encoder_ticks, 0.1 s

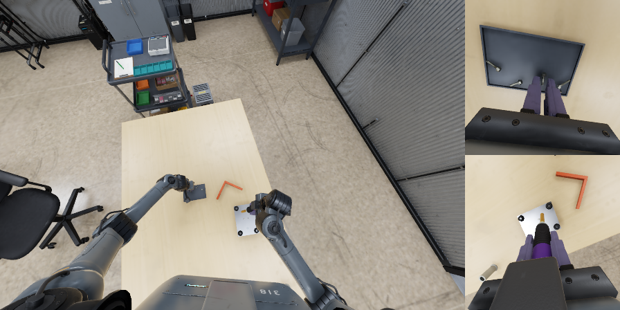R joints -15 11 -37 123 61 -107 -111, 250 -91 309, -9 28 -96, 100 1 -9, 29. L joints 15 27 -46 52 -37 -36 82, 358 294 23, 0 0 -100, -22 98 0, 12. Torso joints 708. Base. Camera 216 4 1055, 36 2 -93, 7 -100 0
1872,2171,1627,3451,2746,833,784,29,2220,2352,1521,2635,1625,1633,2977,12,708,0,0,2048

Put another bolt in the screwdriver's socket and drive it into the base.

1873,2172,1627,3453,2745,831,784,0,2224,2342,1517,2611,1637,1643,2965,12,708,0,0,2048
